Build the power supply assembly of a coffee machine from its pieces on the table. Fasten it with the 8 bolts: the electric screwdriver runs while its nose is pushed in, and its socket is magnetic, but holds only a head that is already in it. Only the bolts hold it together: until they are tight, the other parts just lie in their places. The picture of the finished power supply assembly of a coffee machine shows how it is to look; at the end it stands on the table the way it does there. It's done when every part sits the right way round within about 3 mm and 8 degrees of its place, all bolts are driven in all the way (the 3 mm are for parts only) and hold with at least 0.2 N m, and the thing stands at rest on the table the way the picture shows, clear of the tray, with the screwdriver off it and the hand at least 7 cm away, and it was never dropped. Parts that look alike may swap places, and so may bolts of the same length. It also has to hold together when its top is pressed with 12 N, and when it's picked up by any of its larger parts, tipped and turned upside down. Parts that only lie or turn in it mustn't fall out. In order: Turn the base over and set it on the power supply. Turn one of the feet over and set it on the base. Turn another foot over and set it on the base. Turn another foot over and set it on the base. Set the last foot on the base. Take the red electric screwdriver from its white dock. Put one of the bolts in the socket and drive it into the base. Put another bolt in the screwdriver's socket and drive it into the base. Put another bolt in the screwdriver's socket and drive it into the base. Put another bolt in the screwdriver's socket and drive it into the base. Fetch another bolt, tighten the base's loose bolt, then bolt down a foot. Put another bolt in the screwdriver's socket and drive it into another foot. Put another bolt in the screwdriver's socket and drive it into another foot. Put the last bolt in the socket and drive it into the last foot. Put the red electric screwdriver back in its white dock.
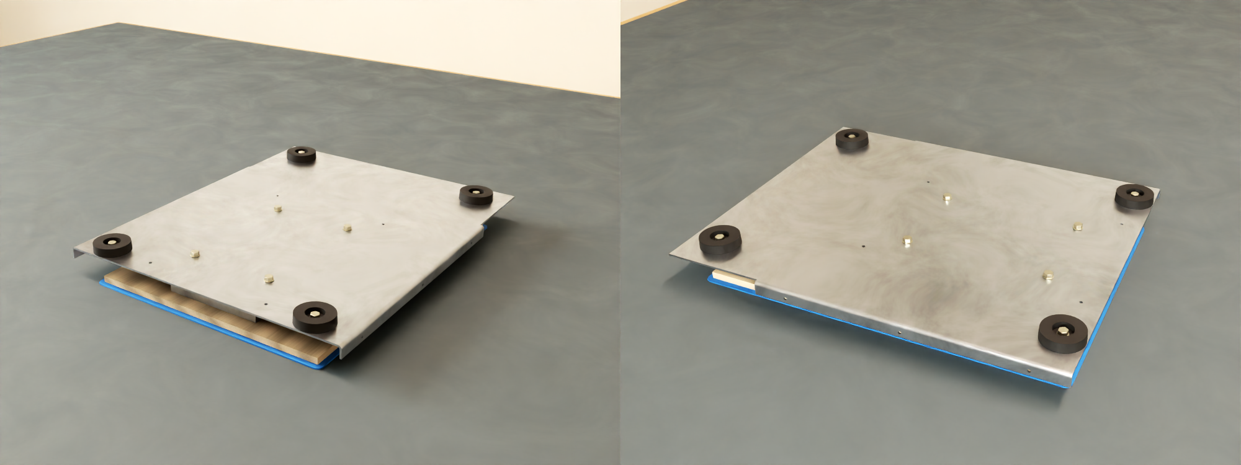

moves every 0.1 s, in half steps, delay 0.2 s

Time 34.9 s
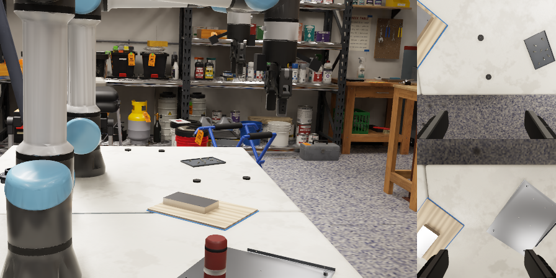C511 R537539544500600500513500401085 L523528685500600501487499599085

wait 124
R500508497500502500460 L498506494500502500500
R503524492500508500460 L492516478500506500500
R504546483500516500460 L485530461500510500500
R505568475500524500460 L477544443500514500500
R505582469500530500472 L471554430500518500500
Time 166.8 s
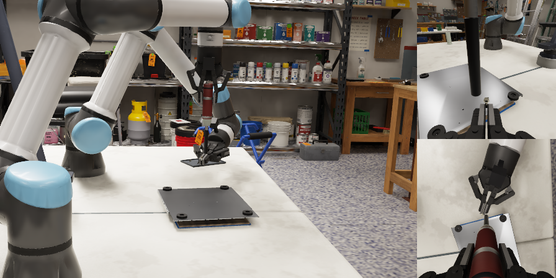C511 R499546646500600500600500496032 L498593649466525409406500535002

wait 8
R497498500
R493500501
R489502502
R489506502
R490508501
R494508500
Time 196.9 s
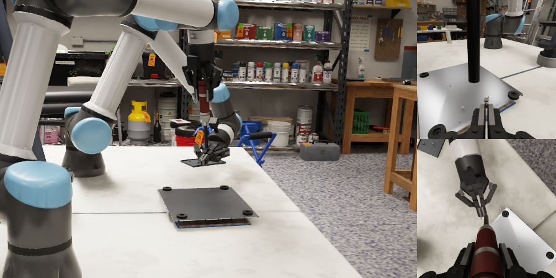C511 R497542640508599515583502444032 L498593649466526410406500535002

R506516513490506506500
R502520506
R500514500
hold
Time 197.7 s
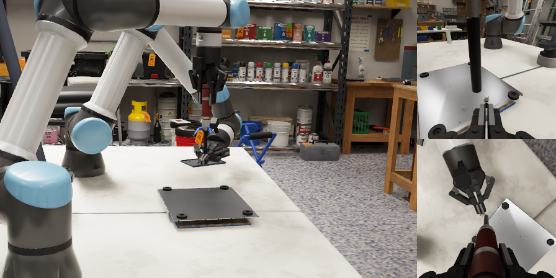C511 R499546644500600500579500438032 L498593649466526410406500535002

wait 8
R497500503
R494500505
R491504508
R491506508
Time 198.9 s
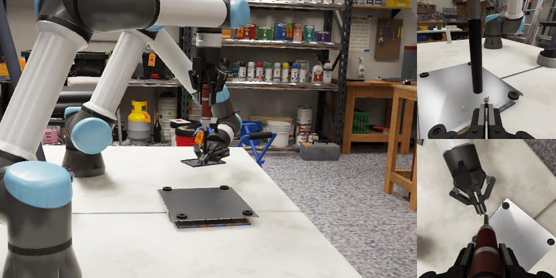C511 R498546645500600500578500438032 L498593649466526410406500535002

R492506507
R497504503 L500498500
R497504500
R499506498
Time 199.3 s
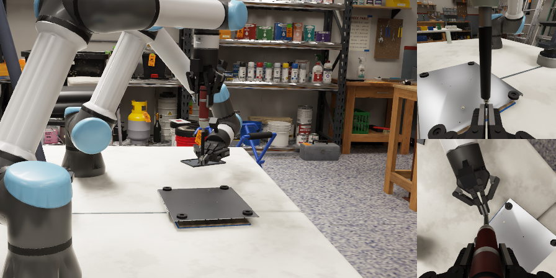C511 R497548646500600500579500438032 L498593649466526410406500535002

R498504501
hold
hold
R497502497
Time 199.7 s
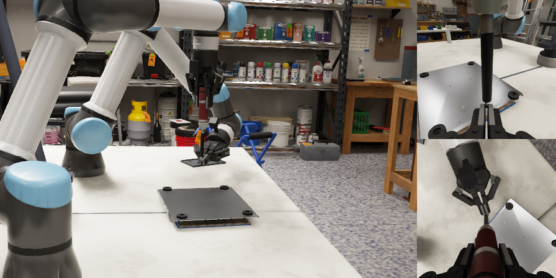C511 R497549646500600500579500438032 L498593649466526410406500535002

R499502496
R503502497
R506502500
R504502502
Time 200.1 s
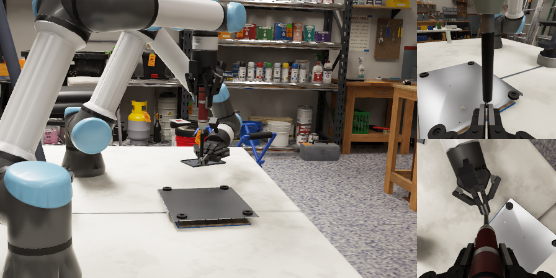C511 R496549646500600501579500438032 L498593649466526410406500535002

R501500504
hold
R497500503
R496500501
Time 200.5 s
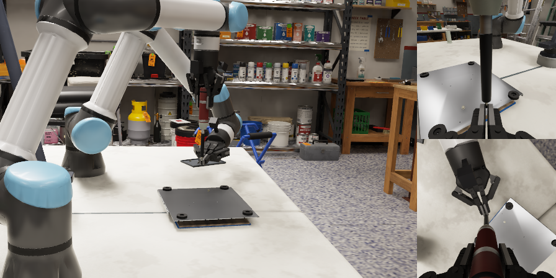C511 R497549646500600500579500438032 L498593649466526410406500535002

R497502500
R502502499
hold
hold
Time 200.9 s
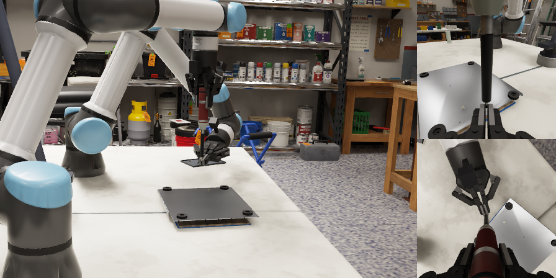C511 R496549646501600500579499438032 L498593649466526410406500535002

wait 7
R500500500
R500496500
R500494500500492500500
R501496502500480500500
R500498500500482500500
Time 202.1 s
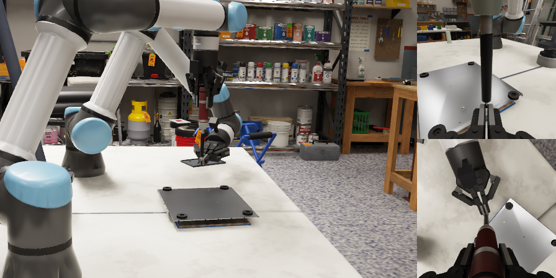C511 R497549646500600500579500439032 L498593649466526410406500535002

R500500500
R500500500
hold
R502500499
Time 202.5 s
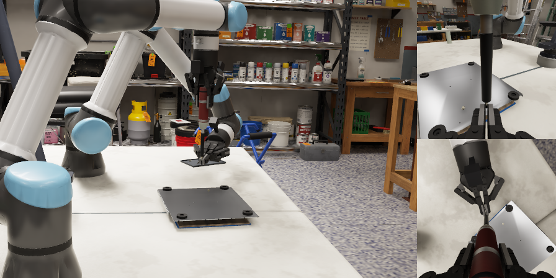C511 R497549646500600500584500446032 L498593649466526410406500535002

hold
R503498500
R501498504
R498498504
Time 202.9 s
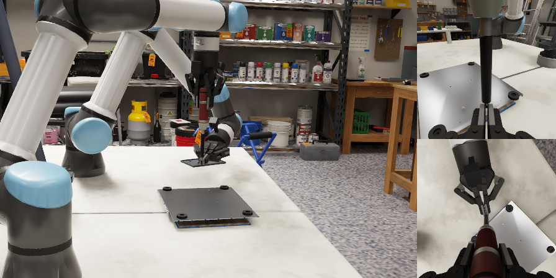C511 R497549646500600500584500446032 L498593649466526409406500535002

R496498501
hold
R497498497503500500500
hold
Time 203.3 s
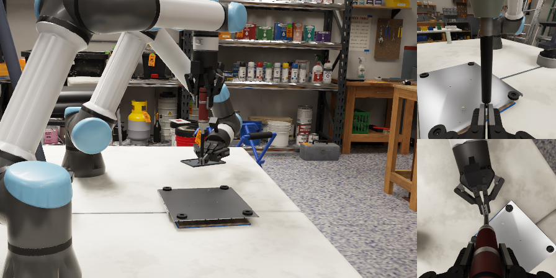C511 R497549646500600499584499446032 L498593649466526410406500535002

R500498497
R503500500
R501500502
hold
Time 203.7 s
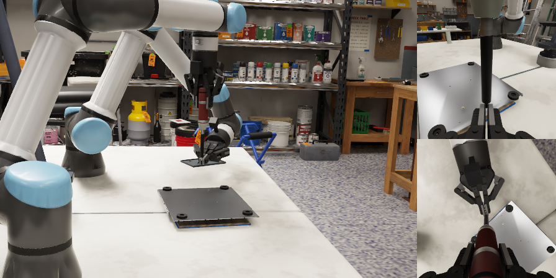C511 R496549646501600500584500446032 L498593649466526410406500535002

hold
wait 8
L500500500500500500514
L500500500500500500506
hold
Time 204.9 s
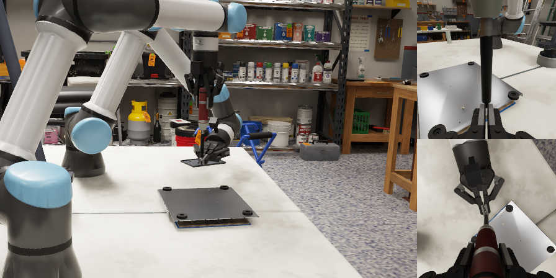C511 R497549646500600500584500446032 L498593649466526410406500535002

hold
hold
hold
R500496500 L501500502
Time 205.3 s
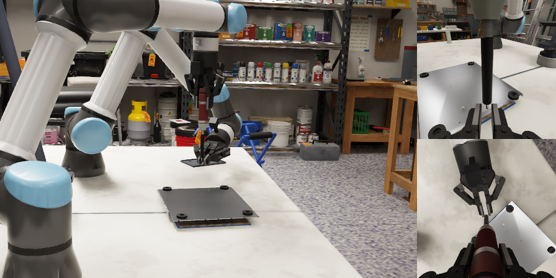C511 R497549646500600500584500446032 L498593649466526410406500535012

R500480497 L506496516
R499466490 L512492535502500499497
R496480461 L511494559506508489500
R493510427 L508498580513518481500
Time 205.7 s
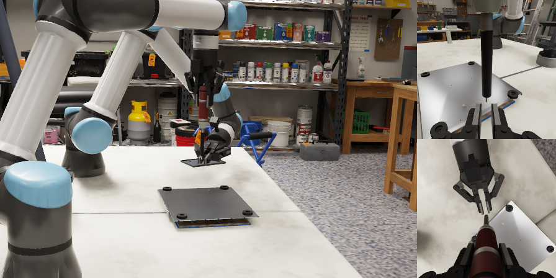C511 R497547646500600501584500446032 L499592652466526410406500535012

R491528407 L504504594519526470500
R492532402 L501510599524532464500
R491534400 L497512598527536461500
R491534400 L497514598530536461500
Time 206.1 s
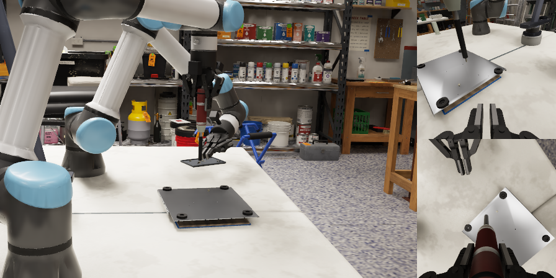C511 R495549630500600501584500446032 L500592670460542418413511548008

R490532403 L498512596530536461500
R493532409 L498512599529536460500
R494530429 L498512599529538460500
R495528451 L500514598530536461500
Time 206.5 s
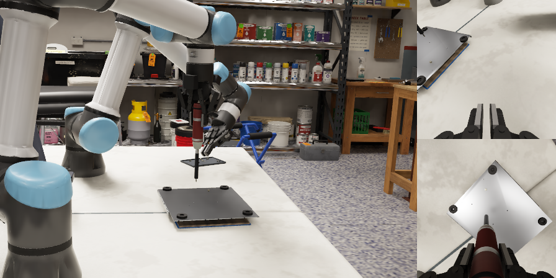C511 R493557608500600501584500446032 L500595691458568440433522571008

R496530474 L501514599530536458500
R501530492 L500512601530536458500
R502518499 L501512599531536460500
R500506500 L500512601531536460500
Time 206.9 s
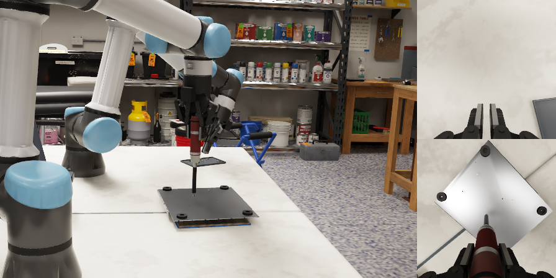C511 R492564599500600501584500446032 L500598713469588465462522590008

L500510598529534460500
L501510597529534460500
L501520578525528468500
L500530555517520477500
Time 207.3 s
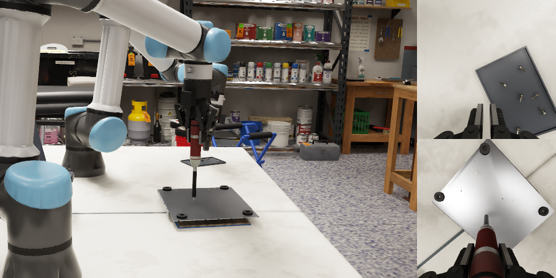C511 R492566599500600501584500446032 L500600734491599489491511599008

L499536527511512488500
L499536508506504495500
L500526500
hold
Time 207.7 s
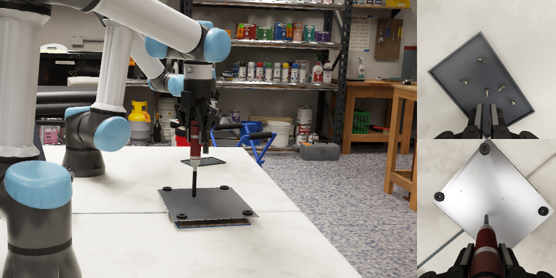C511 R492566599500600501584500446032 L500606744504600499504501600008

hold
R500498500
hold
hold
hold
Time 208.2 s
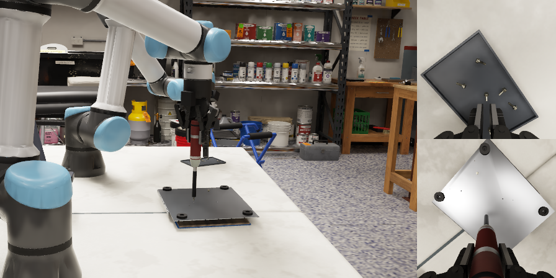C511 R492566599500600500584500446032 L500609744505600500504500600008

hold
hold
hold
hold
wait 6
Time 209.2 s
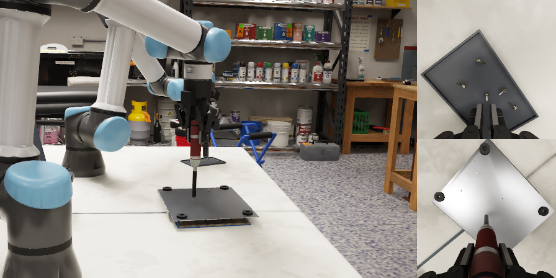C511 R492566599500600500584500446032 L500609744505600500504500600008

hold
hold
hold
hold
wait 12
